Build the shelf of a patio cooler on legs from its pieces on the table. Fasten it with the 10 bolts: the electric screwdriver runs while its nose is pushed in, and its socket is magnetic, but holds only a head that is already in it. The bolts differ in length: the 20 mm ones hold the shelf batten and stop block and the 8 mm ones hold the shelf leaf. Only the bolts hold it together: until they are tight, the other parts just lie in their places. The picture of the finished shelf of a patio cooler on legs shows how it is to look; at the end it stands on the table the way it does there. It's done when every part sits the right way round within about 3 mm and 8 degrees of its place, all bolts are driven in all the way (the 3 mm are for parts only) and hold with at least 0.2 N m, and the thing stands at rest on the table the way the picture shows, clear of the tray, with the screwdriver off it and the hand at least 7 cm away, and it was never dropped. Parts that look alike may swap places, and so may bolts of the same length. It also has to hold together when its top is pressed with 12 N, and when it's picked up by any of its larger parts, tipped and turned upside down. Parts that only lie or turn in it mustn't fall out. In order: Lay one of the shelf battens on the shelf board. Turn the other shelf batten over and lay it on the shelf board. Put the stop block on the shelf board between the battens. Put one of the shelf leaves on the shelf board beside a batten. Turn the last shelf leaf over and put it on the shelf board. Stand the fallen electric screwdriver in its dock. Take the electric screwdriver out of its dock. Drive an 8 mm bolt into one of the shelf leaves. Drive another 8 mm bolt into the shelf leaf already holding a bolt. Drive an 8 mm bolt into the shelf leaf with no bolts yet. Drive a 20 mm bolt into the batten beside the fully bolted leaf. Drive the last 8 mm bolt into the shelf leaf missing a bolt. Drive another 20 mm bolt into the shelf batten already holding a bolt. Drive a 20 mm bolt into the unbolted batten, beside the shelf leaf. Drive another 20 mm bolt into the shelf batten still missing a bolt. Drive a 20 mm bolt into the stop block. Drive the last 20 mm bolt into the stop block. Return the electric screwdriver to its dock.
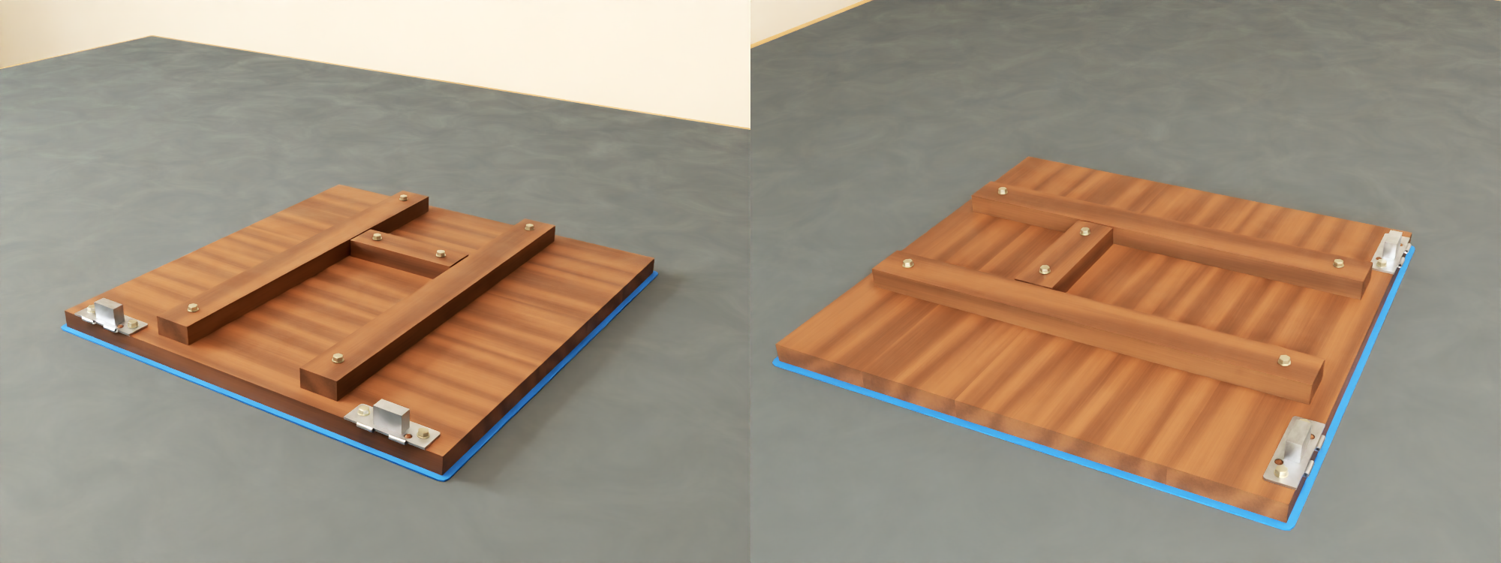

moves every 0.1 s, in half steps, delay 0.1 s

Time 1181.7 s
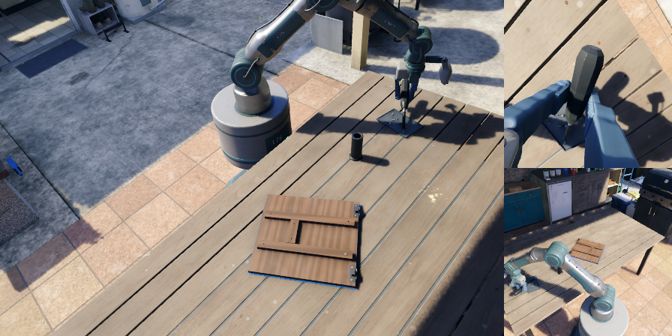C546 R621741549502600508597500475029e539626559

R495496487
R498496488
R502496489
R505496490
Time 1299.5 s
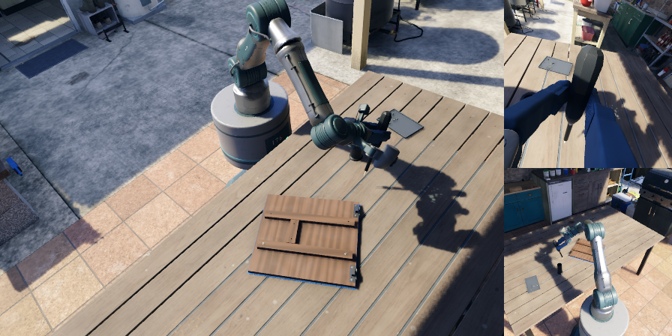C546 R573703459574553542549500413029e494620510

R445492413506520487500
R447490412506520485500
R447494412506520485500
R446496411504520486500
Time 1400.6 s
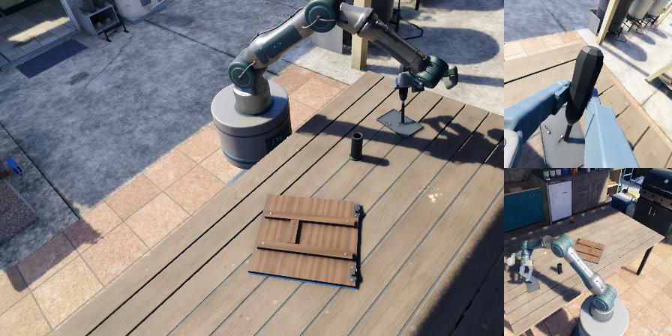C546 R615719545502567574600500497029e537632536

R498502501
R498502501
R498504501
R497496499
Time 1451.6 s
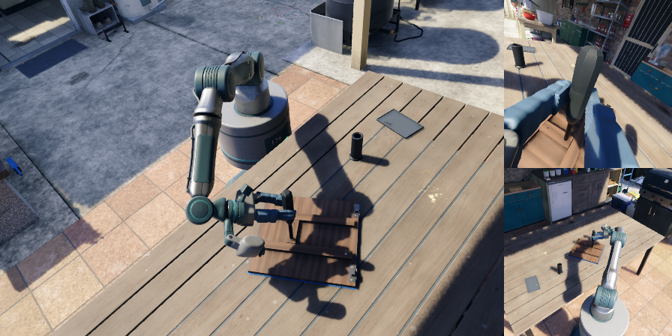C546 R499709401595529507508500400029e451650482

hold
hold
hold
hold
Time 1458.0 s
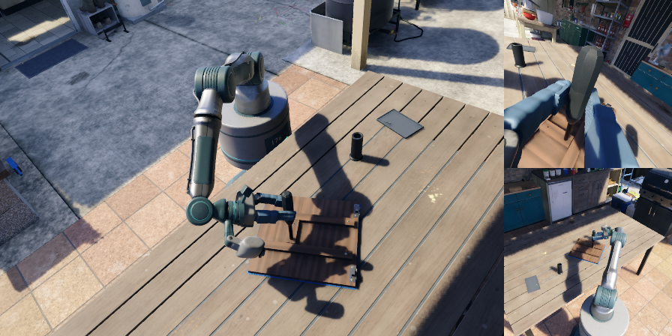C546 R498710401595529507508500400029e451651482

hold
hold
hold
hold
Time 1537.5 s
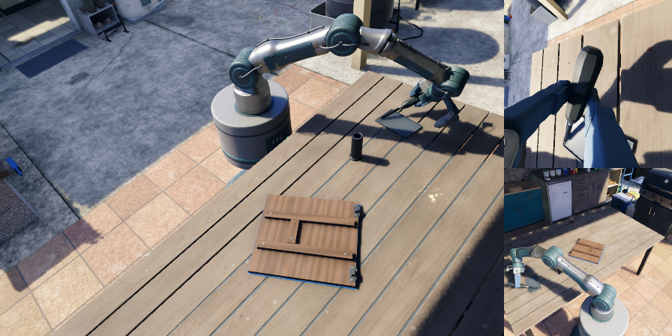C546 R628743543490580559536559427029e553654538

R497496491463514491500
R497496492464514493500
R497496492464514493500
R497494492464514493500
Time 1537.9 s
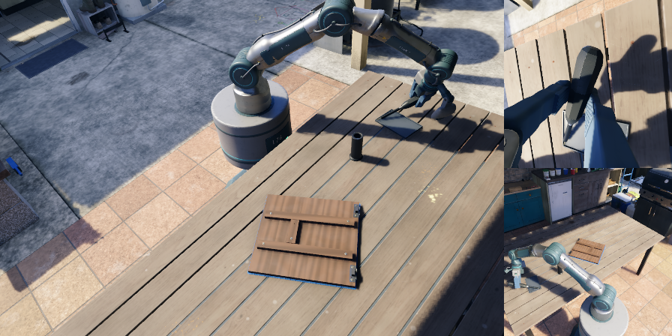C546 R628742541499593537530536412029e547641545

R496492493466514493500
R496494493466514493500
R496494493464514493500
R496494495465514495500
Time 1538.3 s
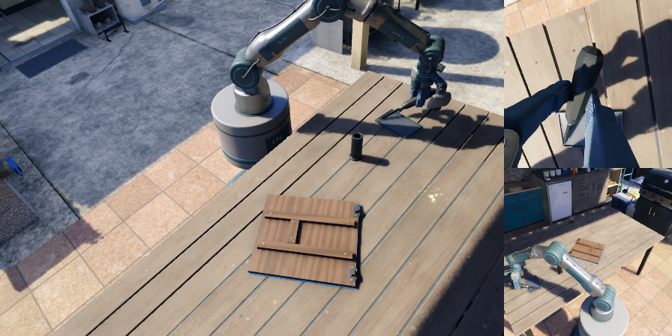C546 R628742539506599513521511403029e543632553

R496492495466514495500
R495492497477510495500
hold
hold
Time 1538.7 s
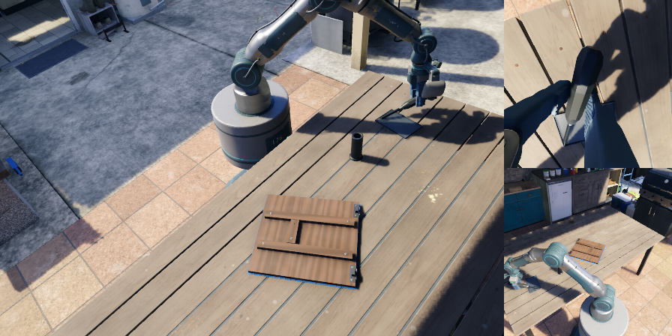C546 R628741538510599489513488402029e541628559

R496498499
hold
hold
hold
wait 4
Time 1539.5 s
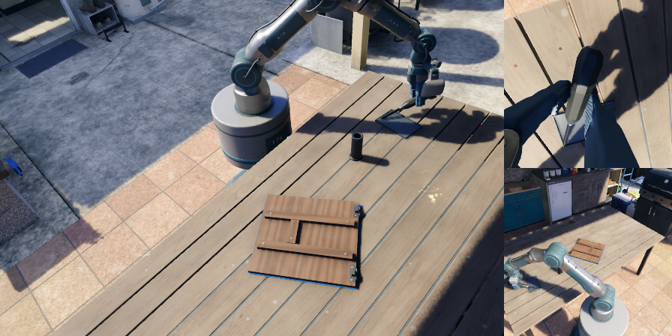C546 R628741538510599489513488402029e541628560

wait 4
R494500500507498502500
R494502502520492504500
R495504504532488506500
R495502504536486507500
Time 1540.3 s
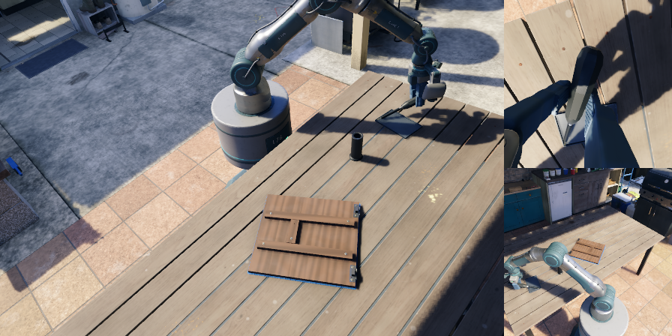C546 R628741539508600498516497401029e541629558

R496502506535486505500
R494502506535484505500
R494502506535484505500
R496502506536484507500
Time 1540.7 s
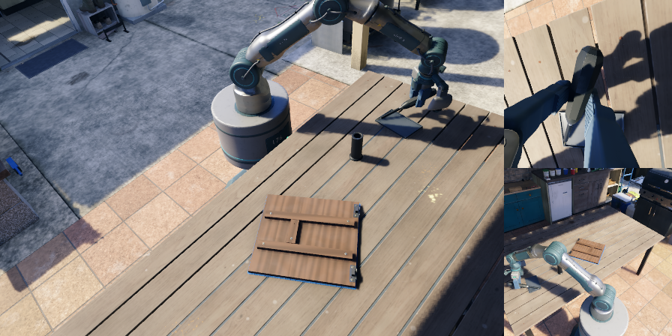C546 R628742540503597524525522406029e544634550

R494502506536484507500
R494500508535484505500
R494498508537486504500
R492498509537484504500
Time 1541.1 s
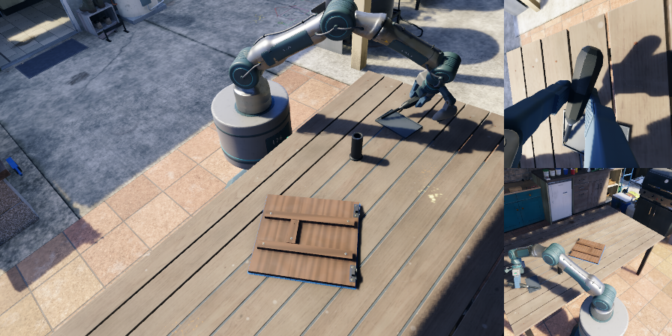C546 R628742542495588547533546417029e549645542

R492500509537484504500
R494498508535486505500
R494498508535486505500
R494498508537486504500
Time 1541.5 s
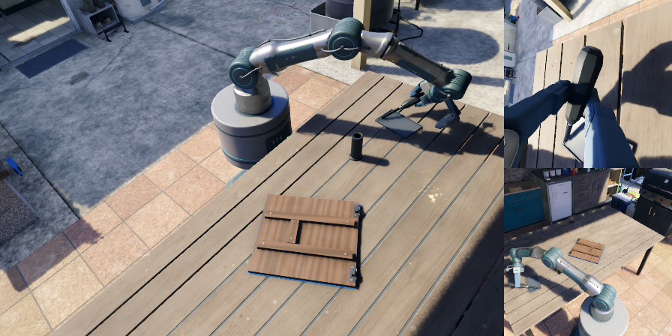C546 R628742543485573567538566435029e554659536

R492498507531488504500
R493498504518492502500
hold
hold
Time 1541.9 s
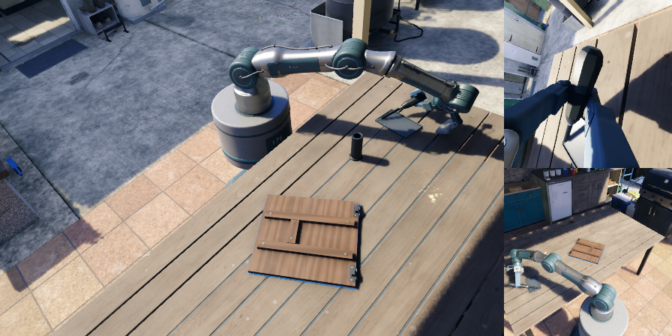C546 R628743544478560577539577450029e558675532

hold
hold
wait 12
R496502499499500503500
R497508499492502509500
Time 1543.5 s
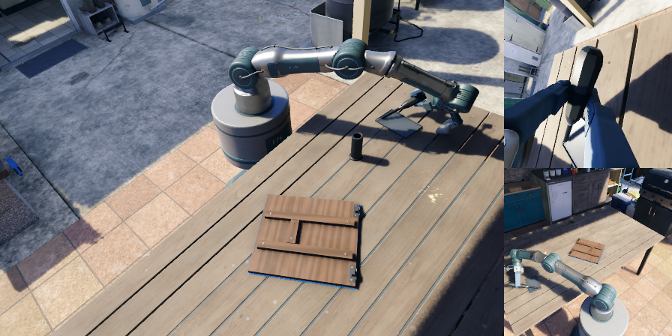C546 R628742544478560577540577451029e558676532

R497514499489504512500
R496512501490504514500
R499508503495502510500
R503502503498500507500
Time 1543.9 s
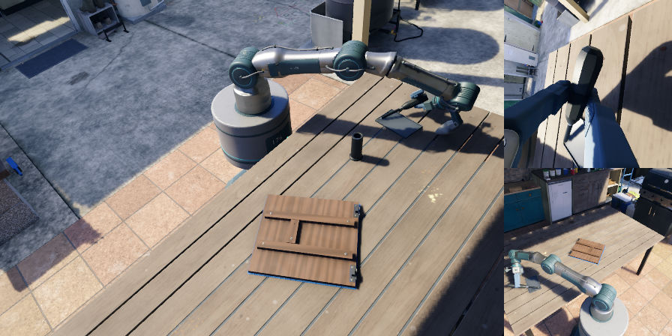C546 R628745544475564573533576444029e559679533

R507492502
R507486502
R503480501501502497500
R498470501496502495500
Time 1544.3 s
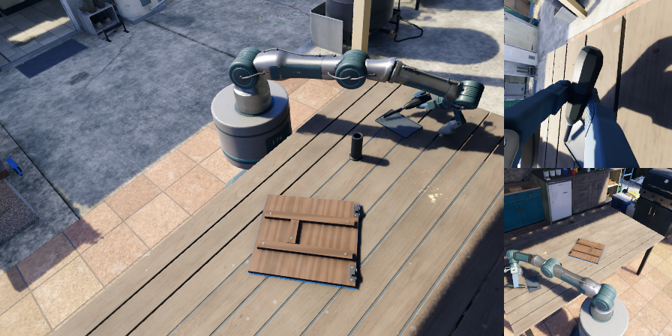C546 R631745544473565571531576443029e560689534

R494464496490504489500
R491468492483506482500
R485468488478510478500
R485466486475510477500
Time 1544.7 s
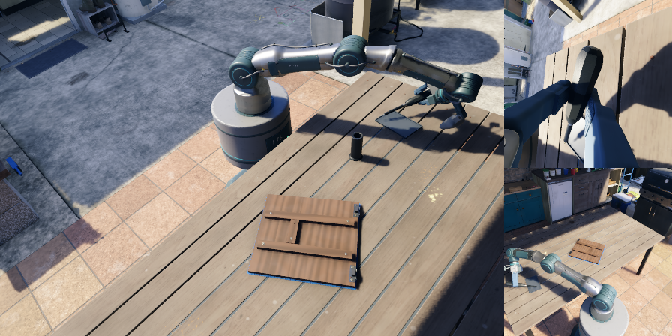C546 R631740543481570568535570438029e558670535

R486466484475512475500
R487466486475512475500
R484466484477514476500
R482464485477514476500
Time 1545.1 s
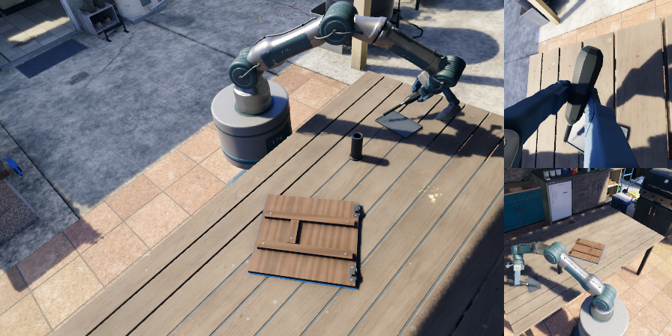C546 R628734540500583556539551424029e547643539

R482466483477516476500
R480466486477516476500
R480468486480518477500
R478466486482518477500
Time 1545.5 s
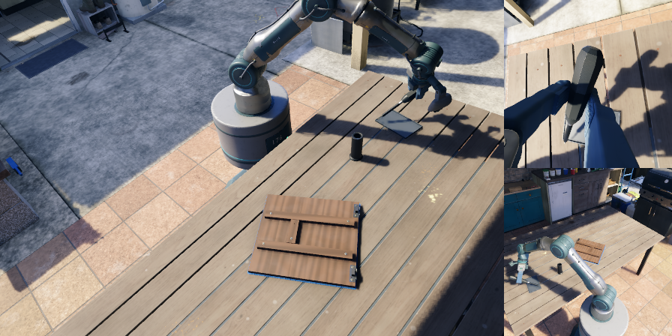C546 R625729537522589540537530412029e534625544

R476468485482520477500
R475468487482520477500
R475470487482520479500
R477474489485518482500
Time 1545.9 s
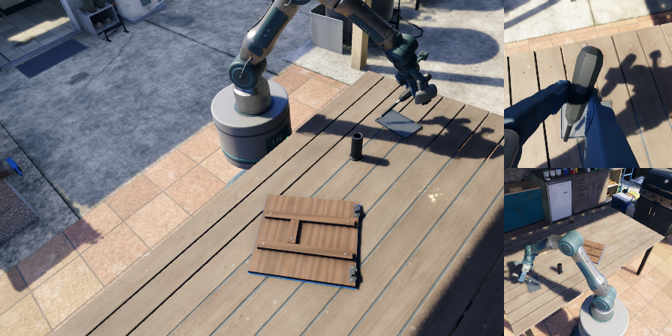C546 R621723534542588523528512405029e520613550

R480480490491514486500
R485484492492510490500
R490490495496506495500
hold
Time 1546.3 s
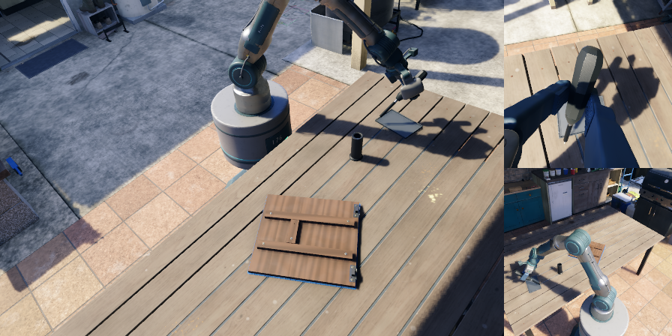C546 R617719532553584510518501402029e512607554

hold
R498494501500500500500
hold
hold
